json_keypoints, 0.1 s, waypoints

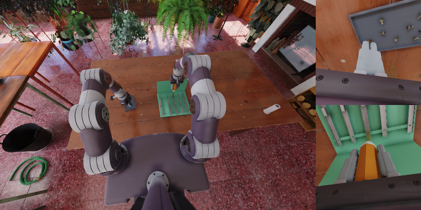R 543 -212 899, 1 0 -100, 1 100 0, 35. L 474 172 806, -5 -20 -98, 98 -20 0, 2. Base. Camera 9 -7 1576, 49 -6 -87, -12 -99 0
{"right": {"points": [542.1, -211.8, 1019.0, 543.3, -239.3, 899.0, 543.6, -184.1, 899.0]}, "left": {"points": [479.8, 196.1, 923.1, 484.7, 169.5, 805.7, 463.5, 174.0, 805.8]}, "base": [0.0, 0.0, 0.000]}

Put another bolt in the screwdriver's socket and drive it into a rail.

{"right": {"points": [542.0, -214.7, 1021.0, 542.2, -236.0, 900.8, 542.5, -190.8, 901.2]}, "left": {"points": [480.1, 196.8, 922.2, 484.7, 170.0, 804.9, 465.2, 174.1, 804.9]}, "base": [-0.4, 0.4, 0.000]}
